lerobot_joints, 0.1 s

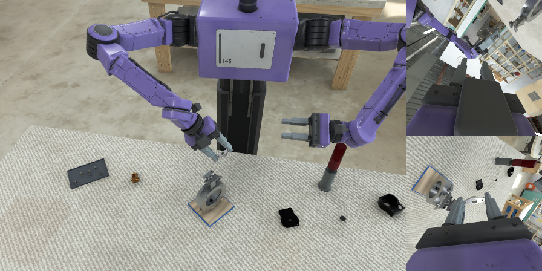R joints 110 46 64 109 -39 -53 42, 471 -50 253, -2 61 -80, -27 76 59, 46. L joints 129 68 25 116 42 -66 100, 421 139 322, 1 -100 0, 86 1 -50, 34. Torso joints 786. Camera 1136 -5 1008, -69 -10 -72, -12 99 -3
{"right_j1.pos": 109.6, "right_j2.pos": 46.3, "right_j3.pos": 63.8, "right_j4.pos": 109.2, "right_j5.pos": -39.5, "right_j6.pos": -52.9, "right_j7.pos": 42.3, "right_grip.pos": 49, "left_j1.pos": 128.6, "left_j2.pos": 67.5, "left_j3.pos": 25.3, "left_j4.pos": 116.1, "left_j5.pos": 42.3, "left_j6.pos": -65.8, "left_j7.pos": 99.8, "left_grip.pos": 36, "t1.pos": 785.6}

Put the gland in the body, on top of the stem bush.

{"right_j1.pos": 113.1, "right_j2.pos": 36.6, "right_j3.pos": 60.6, "right_j4.pos": 103.7, "right_j5.pos": -44.7, "right_j6.pos": -64.0, "right_j7.pos": 41.1, "right_grip.pos": 39, "left_j1.pos": 128.5, "left_j2.pos": 67.4, "left_j3.pos": 25.3, "left_j4.pos": 116.1, "left_j5.pos": 42.3, "left_j6.pos": -65.8, "left_j7.pos": 99.7, "left_grip.pos": 36, "t1.pos": 786.5}
